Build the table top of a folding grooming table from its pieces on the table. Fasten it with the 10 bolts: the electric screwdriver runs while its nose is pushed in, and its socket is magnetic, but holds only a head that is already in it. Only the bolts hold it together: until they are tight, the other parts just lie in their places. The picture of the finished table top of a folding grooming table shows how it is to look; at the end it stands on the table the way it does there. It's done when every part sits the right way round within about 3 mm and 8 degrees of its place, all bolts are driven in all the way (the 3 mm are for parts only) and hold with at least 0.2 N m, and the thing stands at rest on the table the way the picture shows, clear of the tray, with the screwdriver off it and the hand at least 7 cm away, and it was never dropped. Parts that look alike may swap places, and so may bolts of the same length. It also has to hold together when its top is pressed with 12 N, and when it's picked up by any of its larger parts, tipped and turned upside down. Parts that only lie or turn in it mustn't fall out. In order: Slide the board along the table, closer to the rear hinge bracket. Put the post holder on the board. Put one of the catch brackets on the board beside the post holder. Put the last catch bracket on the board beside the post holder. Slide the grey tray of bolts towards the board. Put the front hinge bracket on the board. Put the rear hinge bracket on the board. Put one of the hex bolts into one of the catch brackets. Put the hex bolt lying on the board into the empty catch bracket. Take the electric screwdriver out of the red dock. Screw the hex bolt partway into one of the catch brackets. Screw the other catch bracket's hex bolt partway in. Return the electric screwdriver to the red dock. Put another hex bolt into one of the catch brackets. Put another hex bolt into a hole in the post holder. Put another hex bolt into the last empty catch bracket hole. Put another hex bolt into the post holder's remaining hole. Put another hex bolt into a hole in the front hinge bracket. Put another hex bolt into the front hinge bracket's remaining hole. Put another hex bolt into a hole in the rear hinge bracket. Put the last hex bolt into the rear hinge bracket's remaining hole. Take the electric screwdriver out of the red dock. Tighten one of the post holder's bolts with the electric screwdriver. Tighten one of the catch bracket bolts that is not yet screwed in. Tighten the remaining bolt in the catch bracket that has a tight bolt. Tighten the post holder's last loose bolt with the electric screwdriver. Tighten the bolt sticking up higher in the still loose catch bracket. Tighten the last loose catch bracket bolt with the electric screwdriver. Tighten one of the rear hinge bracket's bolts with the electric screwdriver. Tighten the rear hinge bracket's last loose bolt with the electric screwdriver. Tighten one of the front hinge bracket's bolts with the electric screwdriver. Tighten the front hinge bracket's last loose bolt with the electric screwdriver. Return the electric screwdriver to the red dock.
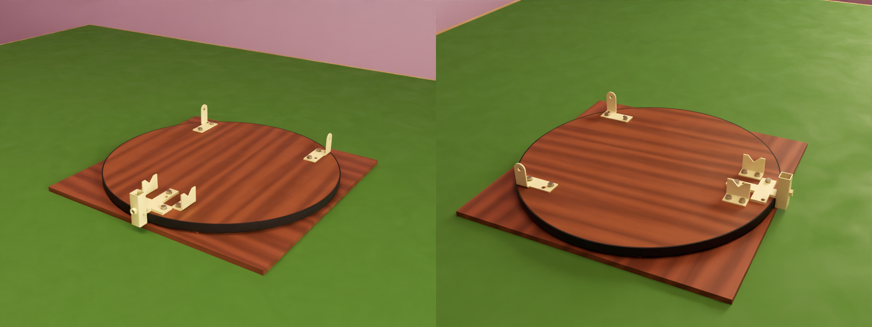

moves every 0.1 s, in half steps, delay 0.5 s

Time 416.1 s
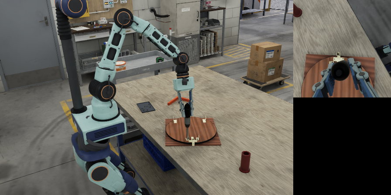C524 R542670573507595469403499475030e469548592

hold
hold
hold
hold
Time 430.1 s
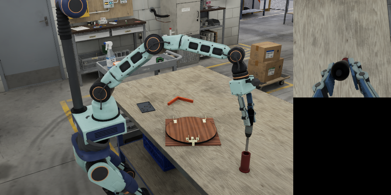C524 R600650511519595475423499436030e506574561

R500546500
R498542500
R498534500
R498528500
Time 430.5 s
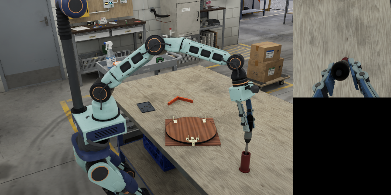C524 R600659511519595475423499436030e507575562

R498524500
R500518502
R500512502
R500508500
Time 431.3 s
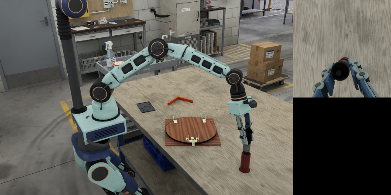C524 R600674511519595475423499436030e510579562

hold
hold
hold
hold
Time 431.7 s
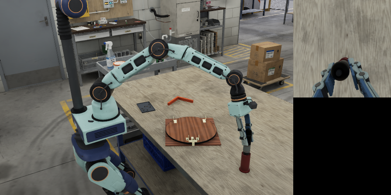C524 R600675511519595475423499436030e511580562

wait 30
R500502500502500500529
hold
hold
hold
hold
hold
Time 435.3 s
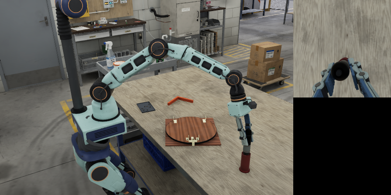C524 R600675511520595475423499436030e511579562

R498498502
R491496509
R485492519
R476484530
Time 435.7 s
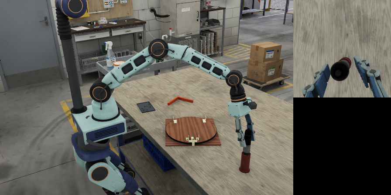C524 R600675511520595475423499436060e511580562

R467472538
R463456544
R463448548500496502460
R460456558497482508460
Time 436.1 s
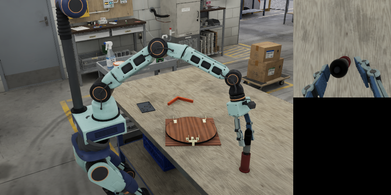C524 R599675512519595476423499436060e510579562

R455472569495468512460e455456521
R453494579493456516464
R452510583493448518500
R452518585493444518500
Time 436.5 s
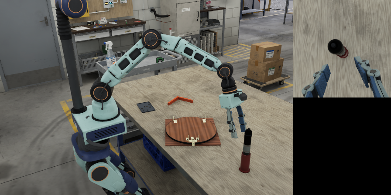C524 R592667521520595475423500436060e503570568

R450520585495442516500
R450522583495444516500
R452524585495444516500
R454522585495444516500
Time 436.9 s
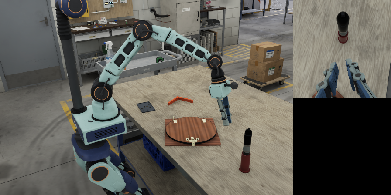C524 R582663536519595476444491418014e493560573

R452520583495442516500
R452520583495442516500
R452520583495444514500
R450520585495444514500
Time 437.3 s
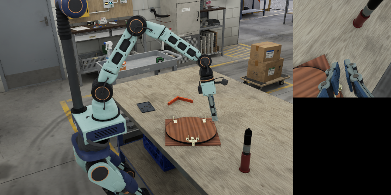C524 R572667554517596479484482403014e486554577

R450520585497444514500
R450522587497442514500
R450520583497444512500
R450520583497444512500
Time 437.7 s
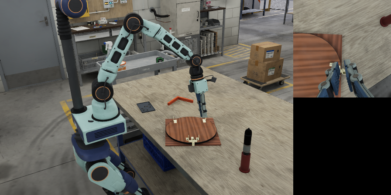C524 R561672572515597482529478407014e481552580

R452518583497442512500
R453520581497442512500
R453520581499444512500
R452520583499442510500
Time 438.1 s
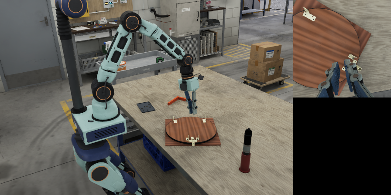C524 R551676590513598485567480428014e478550583

R452520583499442510500
R450522583499442510500
R453522581499444508500
R450520585499442508500
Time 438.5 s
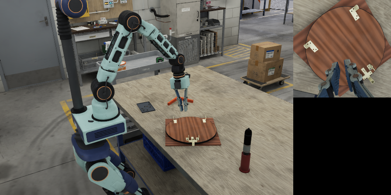C524 R540681608511599487592485464014e477550587

R450520585499442508500
R452520585501442508500
R453520581501442508500
R450520583501440508500
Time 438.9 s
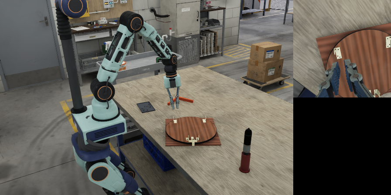C524 R530685626509599490599492507014e478552591

R450522583502442506500
R450522585502442506500
R452522583502442506500
R452522583502442506500
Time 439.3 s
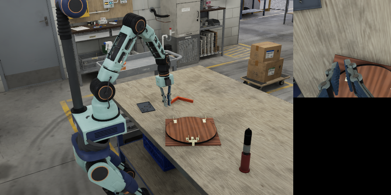C524 R520689645507600493587498549014e481556598

R454522583504442506500
R452522585504440504500
R452522585504442504500
R453520581504446504500
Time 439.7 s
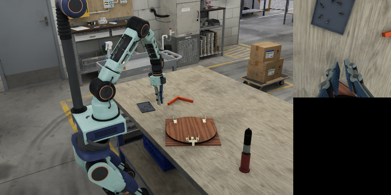C524 R509694663504600495557502582014e485562606

R459516571506452502500
R471510550504464502500
R482506531502478500500
R491504513502490500500
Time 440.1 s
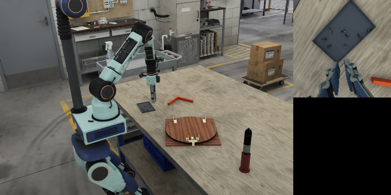C524 R499699682502600498516502599014e489570615

hold
hold
hold
hold
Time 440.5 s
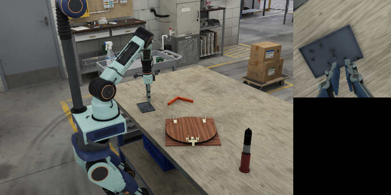C524 R492702695500600499485500599014e490579624

hold
hold
hold
hold
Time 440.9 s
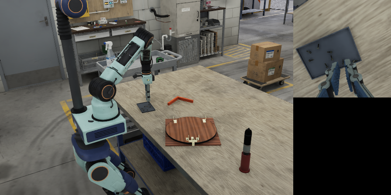C524 R491702696500600500482500598014e490580625

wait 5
R500502502500498500503
R500510500
R500520500500498500500e510516503
R500532500500496500496
R500536500500496500500
R500530500
R498520500
R498512500
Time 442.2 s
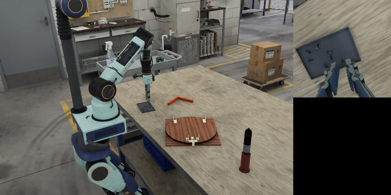C524 R491703696500600500482500598017e491580625

hold
R500502500
R500502500500500500494
R500502500500500500494
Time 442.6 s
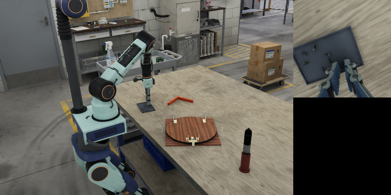C524 R491710696500600500479500598013e492585627

R500502500500500500494
hold
hold
hold
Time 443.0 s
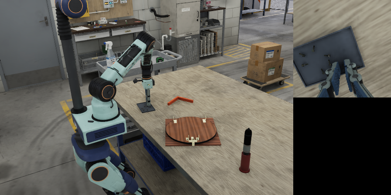C524 R491711696500600500479500598012e492585628

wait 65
R500500500
R500492500
R502480498500502500500
R509464491500516500500
R515458479500534500500
R524470464500554500500
R531488452500570502500
